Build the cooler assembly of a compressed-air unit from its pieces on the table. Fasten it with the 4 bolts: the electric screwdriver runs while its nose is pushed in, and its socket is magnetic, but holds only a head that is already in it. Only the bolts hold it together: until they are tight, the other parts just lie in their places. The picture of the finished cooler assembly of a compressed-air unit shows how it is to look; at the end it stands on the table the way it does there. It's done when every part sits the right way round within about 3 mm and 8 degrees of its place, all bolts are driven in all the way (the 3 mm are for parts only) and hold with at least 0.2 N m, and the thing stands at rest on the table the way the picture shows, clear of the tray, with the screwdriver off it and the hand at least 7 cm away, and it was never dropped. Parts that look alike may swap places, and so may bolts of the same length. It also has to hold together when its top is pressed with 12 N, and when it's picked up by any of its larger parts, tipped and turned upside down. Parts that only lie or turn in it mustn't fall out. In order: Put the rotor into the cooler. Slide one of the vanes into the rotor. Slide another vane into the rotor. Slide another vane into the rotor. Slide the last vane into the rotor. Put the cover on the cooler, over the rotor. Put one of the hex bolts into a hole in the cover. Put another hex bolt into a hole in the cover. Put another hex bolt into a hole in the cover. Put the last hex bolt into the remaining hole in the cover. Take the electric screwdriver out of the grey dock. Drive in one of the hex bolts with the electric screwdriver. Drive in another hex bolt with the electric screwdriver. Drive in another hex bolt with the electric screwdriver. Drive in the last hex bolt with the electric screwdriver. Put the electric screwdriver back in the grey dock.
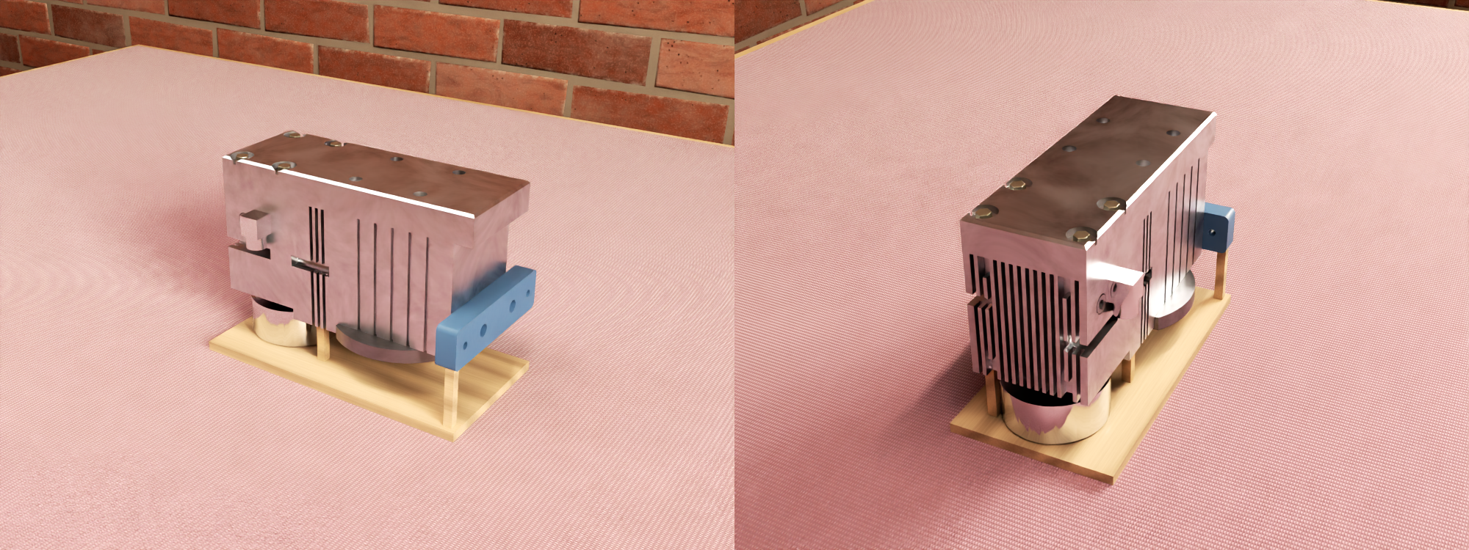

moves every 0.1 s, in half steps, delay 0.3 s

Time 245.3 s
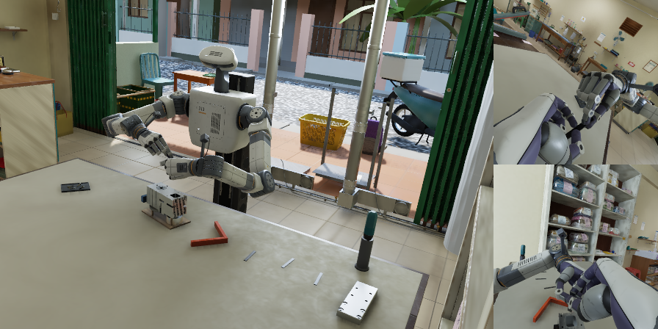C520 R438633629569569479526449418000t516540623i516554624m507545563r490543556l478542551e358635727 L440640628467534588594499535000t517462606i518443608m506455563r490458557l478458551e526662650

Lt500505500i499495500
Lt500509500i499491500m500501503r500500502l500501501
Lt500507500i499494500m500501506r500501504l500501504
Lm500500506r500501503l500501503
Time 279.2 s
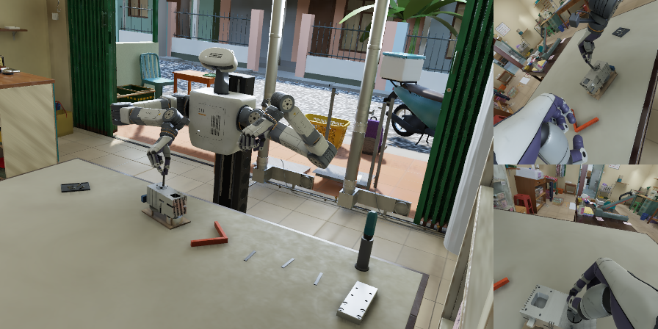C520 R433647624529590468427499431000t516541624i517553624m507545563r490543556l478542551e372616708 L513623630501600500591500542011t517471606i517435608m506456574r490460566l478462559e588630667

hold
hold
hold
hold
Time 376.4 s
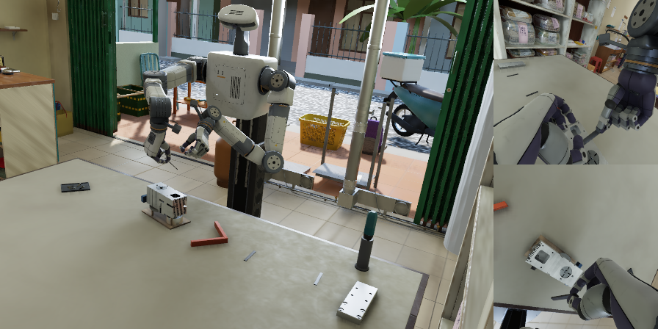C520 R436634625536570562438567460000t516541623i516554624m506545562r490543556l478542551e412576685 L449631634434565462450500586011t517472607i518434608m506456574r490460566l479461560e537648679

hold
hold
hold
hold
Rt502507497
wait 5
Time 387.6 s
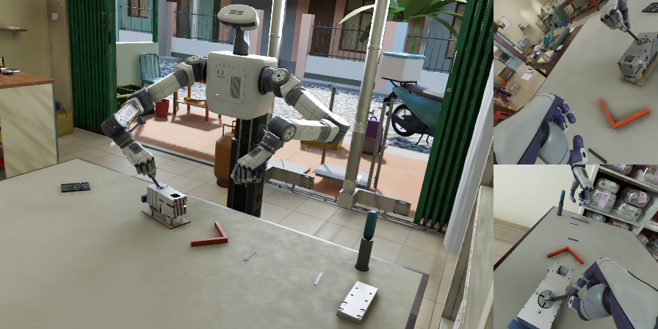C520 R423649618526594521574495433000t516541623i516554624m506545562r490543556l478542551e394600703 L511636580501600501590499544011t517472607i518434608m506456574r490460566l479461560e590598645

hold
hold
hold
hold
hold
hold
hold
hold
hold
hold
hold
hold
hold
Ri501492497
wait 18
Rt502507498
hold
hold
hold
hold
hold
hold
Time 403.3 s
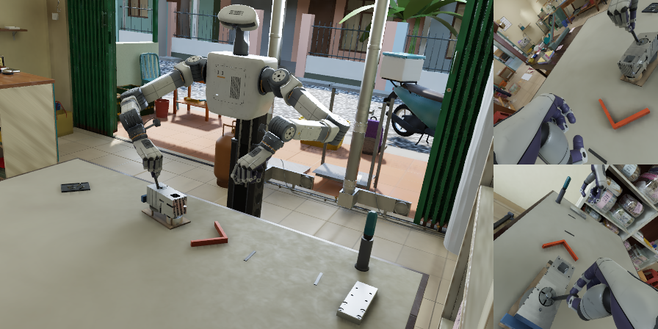C520 R426650622506600499574495433000t516540623i517554624m506545562r490543556l478542551e383602715 L511635580501600501590499544011t517472607i518434608m506456574r490460566l479461560e590598645

R507504510486500515500
R509506510487500512500
R506508506490500509500t501508497
R503510503495500506500e497498505
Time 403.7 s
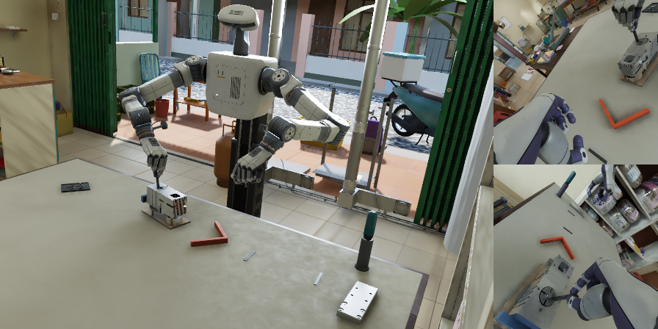C520 R427650623494599486575495434000t516540623i517554624m506545562r490543556l478542551e379602720 L511635580501600501590499544011t517472607i518434608m506456574r490460566l479461560e590598645

R503512503497500503500
R503512503497500503500
R503514503497500503500
R502512501497500503500
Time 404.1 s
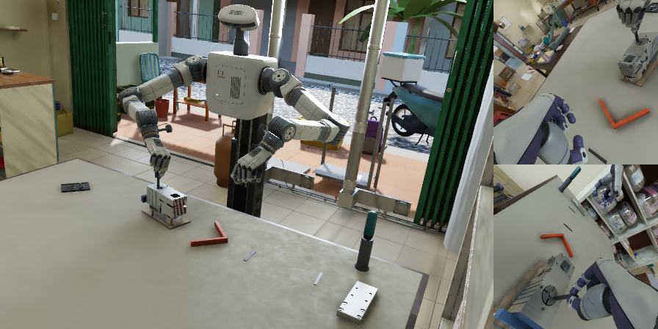C520 R428651624488597480575496434000t516541623i516554624m506545562r490543556l478542551e379603722 L511635580501600501590499544011t517472607i518434608m506456574r490460566l479461560e590598645

R503512503497500503500
R503512503495500504500
R503512503495500504500
R502512501497500503500
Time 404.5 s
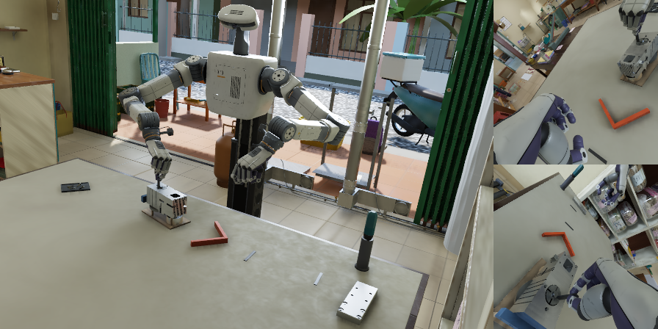C520 R429654625486596478575496434000t516541623i516554624m506545562r490543556l478542551e379604723 L511636580501600501590499544011t517472607i518434608m506456574r490460566l479461560e590598645

R502512501497500503500t501507498
R502514501497500503500
R501512502
R501510502
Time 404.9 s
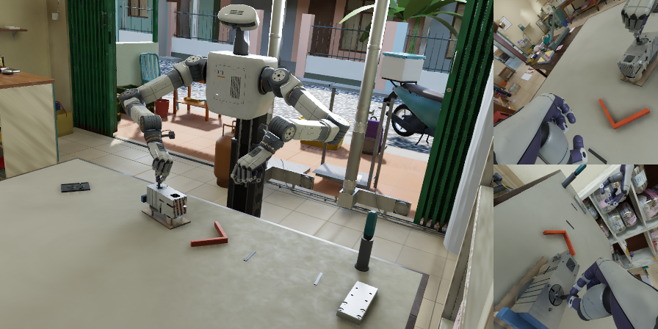C520 R429657625484595475575495434000t516541623i516554624m506545562r490543556l478542551e379606724 L511635580501600501590499544011t517472607i518434608m506456574r490460566l479461560e590598645

R501508502
R501508502
R499510498503500497500
R497510497506500494500
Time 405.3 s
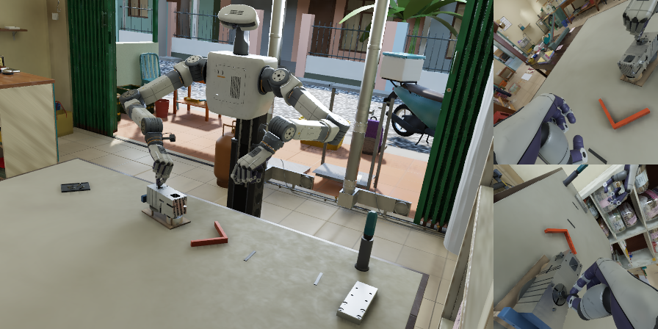C520 R429659625483595474575495434000t516541624i517554624m506545562r490543556l478542551e380607724 L511636580501600501590499544011t517472607i518434608m506456574r490460566l479461560e590598645

R496508495508500493500
R496504495506500494500t502508497
R497502497505500494500
hold
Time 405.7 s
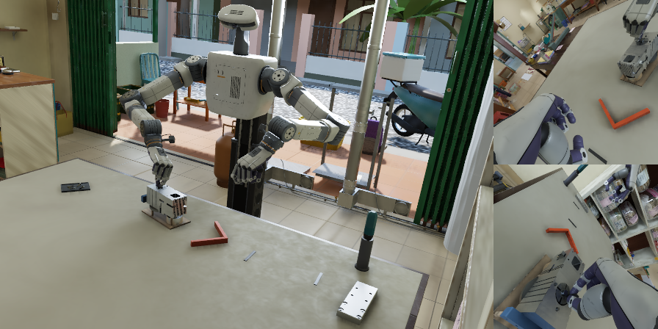C520 R429661625485596476575495434000t516541624i516554624m506545562r490543556l478542551e380607724 L511636580501600501590499544011t517472607i518434608m506456574r490460566l479461560e590598645

hold
hold
hold
hold
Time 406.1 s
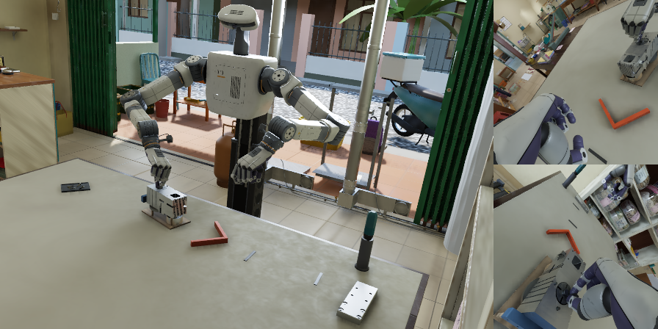C520 R429661625488597479575495434000t516541623i516554624m506545562r490543556l478542551e381607723 L511636580501600501590499544011t517472607i518434608m506456574r490460566l479461560e590598645

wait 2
Rt501507498i501493498
Rt500503499i500497499
Rt500499500i500501500
Rt500497500i500502500
Rt500497500i499503500
hold
Rt500497500i500501500m500500502r500499502l500499501
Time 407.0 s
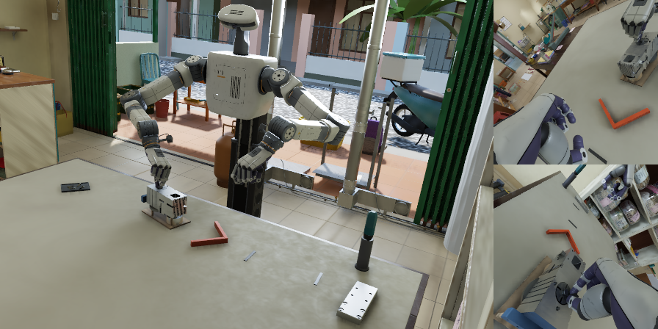C520 R429661625488597479575495434000t516540624i516555624m506545562r490543556l478542551e381607723 L511636580501600501590499544011t517472607i518434608m506456574r490460566l479461560e590598645

Rt500496500i500502500m500499505r500497503l500499503
Rt499495501i499504501m500497506r500498507l500499503
R500494500t499495501i499505501m500500505l501499505
R500484500t499496501i499504501m500500503
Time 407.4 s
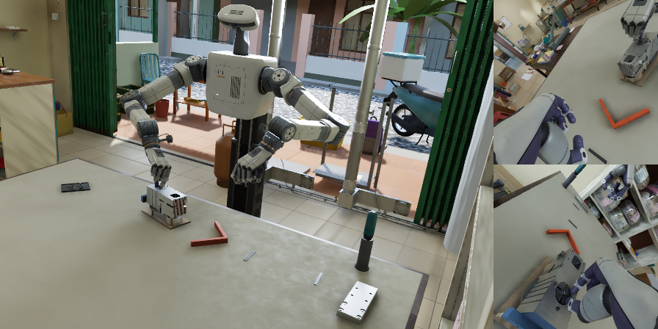C520 R429661625488597479575495434000t516536624i516557624m506545563r490542557l478541552e381607723 L511636580501600501590499544011t517472607i518434608m506456574r490460566l479461560e590598645

R500470500t500497500i500503500m500500502r500500502l500500503
R502460499m500500502r500500502l500500502
R502458499t500499500i500501500m500500502r500500502l500500502
R502460499m500500502
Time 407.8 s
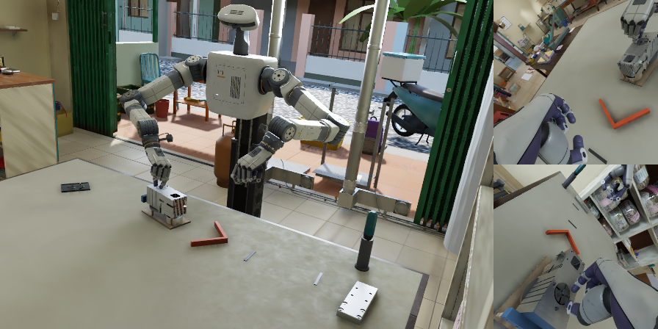C520 R429660625488597479575495434007t515531625i515563625m507544569r490541563l479540557e380606723 L511636580501600501590499544011t517472607i518434608m506456574r490460566l479461560e590598645

R500472500m500500502r500499501
Rm500500502l500499501
Rm500500502
hold
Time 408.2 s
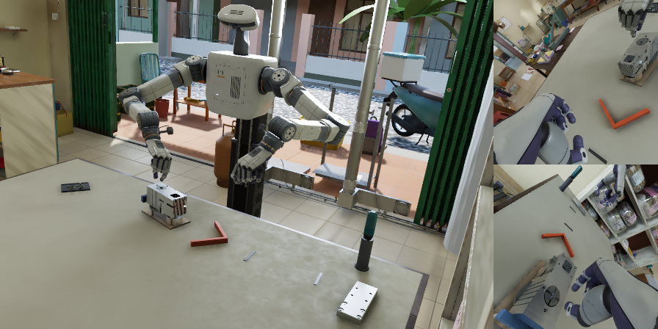C520 R429652625488597479575495434010t515529624i515564625m507543571r490541565l478540559e379603722 L511636580501600501590499544011t517472607i518434608m506456574r490460566l479461560e590598645

hold
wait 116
B500502496
B500507485
B500514470
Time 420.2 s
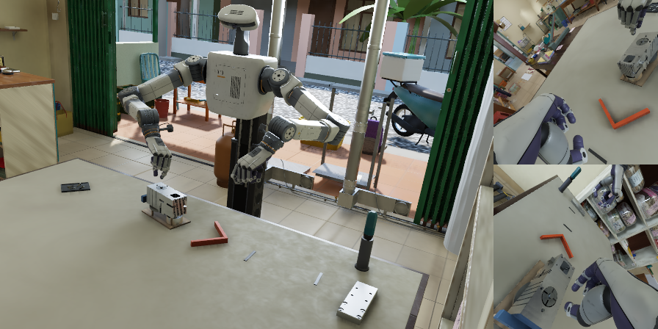C520 R429650625488597479575495434010t515529625i515565626m507543574r490540566l478539560e378603722 L511636580501600501590499544011t517472607i518434608m506456574r490460566l479461560e590598645

B499522456
B498528444
B498533434
B496536429
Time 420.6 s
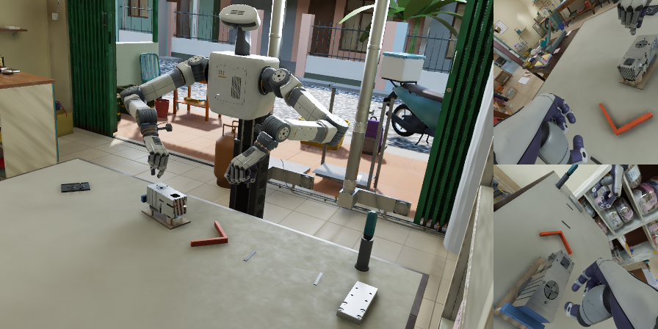C520 R424650628487597480569495428010t515529625i515565626m507543574r490540566l478539560e381603729 L502635577501600501593499536011t517472607i518434608m506456574r490460566l479461560e587598636

B493537426
B492536426
R502498501 B491533430
B489529437
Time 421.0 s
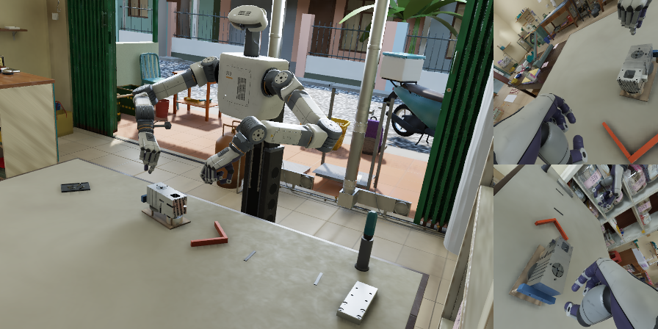C520 R415650638483597483556495417010t515529625i515565626m507543574r490540566l478539560e389603743 L483636574501600501598499519011t517472607i518434608m506456574r490460566l479461560e578598619

B490523448
B492518460
B495511474
hold
